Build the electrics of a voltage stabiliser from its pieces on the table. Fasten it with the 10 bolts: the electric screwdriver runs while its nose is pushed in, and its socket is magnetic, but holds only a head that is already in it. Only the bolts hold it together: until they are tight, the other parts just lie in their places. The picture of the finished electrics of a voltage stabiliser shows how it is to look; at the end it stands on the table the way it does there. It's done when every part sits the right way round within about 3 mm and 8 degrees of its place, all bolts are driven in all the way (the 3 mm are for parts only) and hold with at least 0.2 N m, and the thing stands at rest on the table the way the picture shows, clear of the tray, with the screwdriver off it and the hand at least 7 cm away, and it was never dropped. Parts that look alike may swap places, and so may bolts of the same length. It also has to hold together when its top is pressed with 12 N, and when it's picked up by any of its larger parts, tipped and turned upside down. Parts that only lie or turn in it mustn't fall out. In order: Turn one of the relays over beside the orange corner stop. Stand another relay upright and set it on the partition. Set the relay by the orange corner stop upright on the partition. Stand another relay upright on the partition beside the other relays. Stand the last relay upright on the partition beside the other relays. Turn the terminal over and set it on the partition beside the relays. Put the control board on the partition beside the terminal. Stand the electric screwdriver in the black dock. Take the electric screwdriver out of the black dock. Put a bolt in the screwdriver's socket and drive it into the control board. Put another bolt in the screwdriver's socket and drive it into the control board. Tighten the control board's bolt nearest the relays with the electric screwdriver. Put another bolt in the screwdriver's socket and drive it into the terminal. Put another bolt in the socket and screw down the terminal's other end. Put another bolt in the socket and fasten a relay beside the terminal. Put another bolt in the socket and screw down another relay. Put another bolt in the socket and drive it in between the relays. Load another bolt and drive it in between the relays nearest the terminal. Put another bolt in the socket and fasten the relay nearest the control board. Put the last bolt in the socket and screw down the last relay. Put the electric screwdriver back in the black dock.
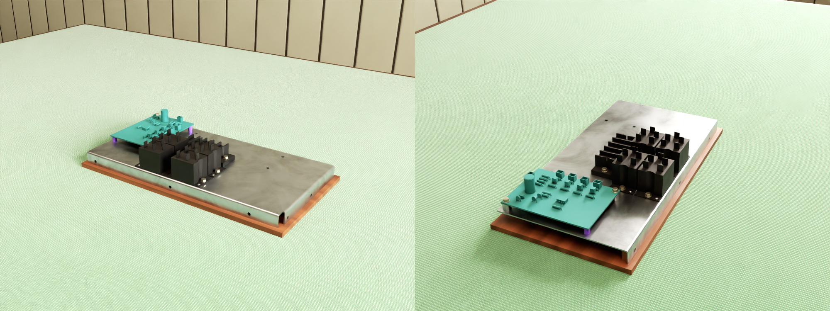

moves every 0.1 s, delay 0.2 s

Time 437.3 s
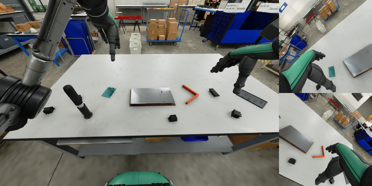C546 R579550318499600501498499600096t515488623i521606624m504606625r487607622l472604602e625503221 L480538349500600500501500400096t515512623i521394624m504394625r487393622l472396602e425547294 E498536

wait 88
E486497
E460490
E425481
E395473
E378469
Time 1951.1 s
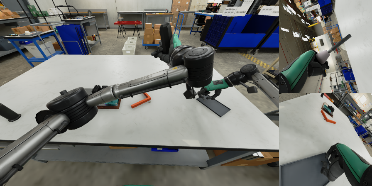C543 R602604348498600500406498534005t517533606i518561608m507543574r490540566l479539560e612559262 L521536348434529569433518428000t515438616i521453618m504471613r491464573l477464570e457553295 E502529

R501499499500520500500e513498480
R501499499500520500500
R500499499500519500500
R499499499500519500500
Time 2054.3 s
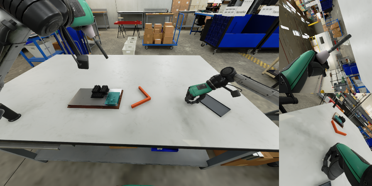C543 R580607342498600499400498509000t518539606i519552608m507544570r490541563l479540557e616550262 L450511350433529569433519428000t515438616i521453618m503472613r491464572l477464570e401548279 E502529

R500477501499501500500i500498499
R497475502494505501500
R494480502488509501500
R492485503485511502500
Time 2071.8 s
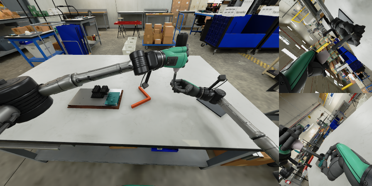C543 R544575343405493471470500596002t518535606i519558608m506545564r490542557l478542552e607580251 L547540356542504591409495542000t515438616i521453618m503472613r491464572l477464570e427543294 E502529

Ri500499500m500500505l501498503 L500499499499500501500
Rm500501503r500499505l500500502 Lm500502498
Rm500500502r500500502l500500502
Rm500500502 L500498499
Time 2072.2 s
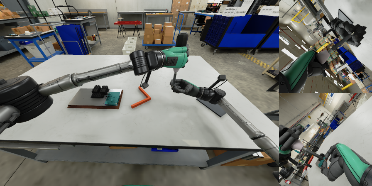C543 R544575343405493471470500596003t517534606i518560608m506543572r490541564l479540557e607580251 L547540356542504591409495542000t515438616i521453618m503472613r491464572l477464570e427543294 E502529

L500496499
Rl501499501 L500494499
L499492499
L499491499
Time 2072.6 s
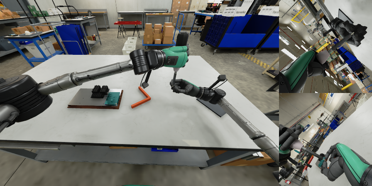C543 R544575343405493471470500596003t517534607i518560608m506543574r490541566l478540559e607580251 L547540356542504591409495542000t515438616i521453618m504472613r491464572l477464570e427542295 E502529

L499490499
L499490499
L499489499
L499492499
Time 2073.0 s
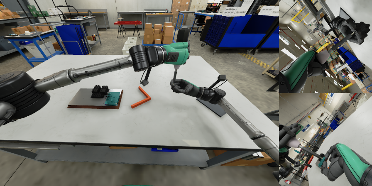C543 R544575343405493471470500596003t517534607i518560608m506543574r490541566l479539560e607580251 L547536356542504591409495542000t515438616i521453618m504472613r491464572l477464570e427540295 E502529

hold
hold
hold
hold
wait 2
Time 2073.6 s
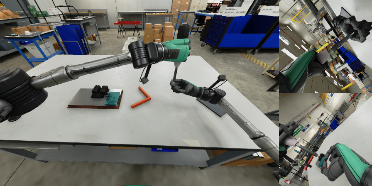C543 R544575343405493471470500596003t517534607i518560608m506543574r490541566l479539560e607580251 L547534356542504591409495542000t515438616i521453618m504472613r491464572l477464570e426537295 E502529

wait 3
Lm499501499
hold
hold
Lm500502498
hold
hold
Lm499501499
hold
hold
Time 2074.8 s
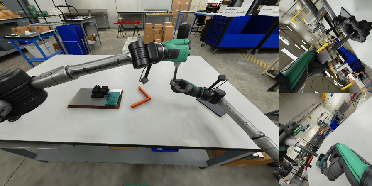C543 R544575343405493471470500596003t517534607i518560608m506543574r490541566l479539560e607580251 L547534356542504591409495542000t515438616i521453618m504472612r491464572l477464570e426537295 E502529

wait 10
Lm500501499
hold
hold
hold
hold
Lm500501500
hold
hold
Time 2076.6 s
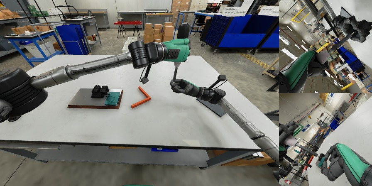C543 R544575343405493471470500596003t517534607i518560608m506543574r490541566l479539560e607580251 L547534356542504591409495542000t515438616i521453618m504472613r491464572l477464570e426537295 E502529

hold
Lm499501498
hold
hold
Lm500501500
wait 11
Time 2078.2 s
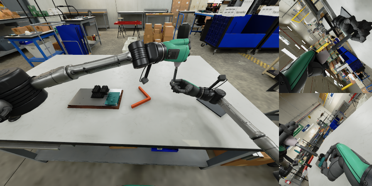C543 R544575343405493471470500596003t517534607i518560608m506543574r490541566l479539560e607580251 L547534356542504591409495542000t515438616i521453618m503472613r491464572l477464570e426537295 E502529

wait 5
L499499499
R505500501 L493500501499499500500m500502498
R512501503 L484501503499497501500t511487492
R520500506 L473503506499495501500
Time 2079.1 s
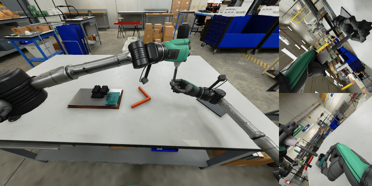C543 R545575343405493471470500596003t517534607i518560608m506543574r490541566l479539560e606580251 L546534356542504591409495542000t515438616i521453618m503472613r491464572l477464570e426537295 E502529

R526499508 L466505506499493501500m499501499
R531496510 L459507508498491501500
R534493511 L454508508498490501500
R535491510 L451509510499489502500
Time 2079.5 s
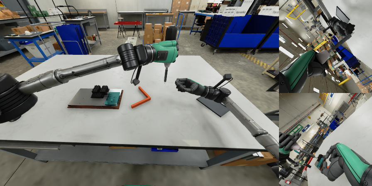C543 R554575346405493471471500596003t517534607i518560608m506543574r490541566l479539560e607578253 L534536359534505594406494534000t515438616i521453618m503472613r491464572l477464570e419540292 E502529

R532491510 L451508512499488502500
R527492508 L451507513498487502500
R523493507 L452507513498487502500
R518494505 L452507512498486501500
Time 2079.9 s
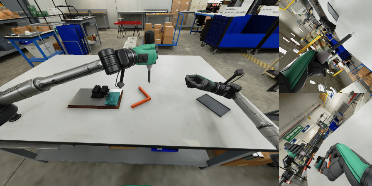C543 R568572350405493471471500596003t517534607i518560608m506543574r490541566l479539560e606574258 L513541364518506598402493519000t515438616i521453618m503472613r491464572l477464570e408543286 E502529

R514495504 L451506512499486501500
R508497502 L451508512498486502500
R503498501 L451508513498487502500
L452508513498487501500
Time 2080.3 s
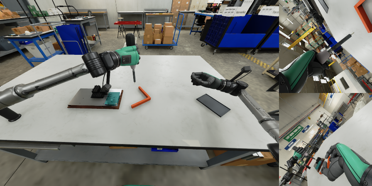C543 R575570353405493471471500596003t517534607i518560608m506543574r490541566l479539560e605570263 L492544370499508600400491500000t515438616i521453618m503472613r491464572l477464570e399546279 E502529

L451507513498487501500
L453508512498487501500
L454508511498488501500
L458509510498490501500
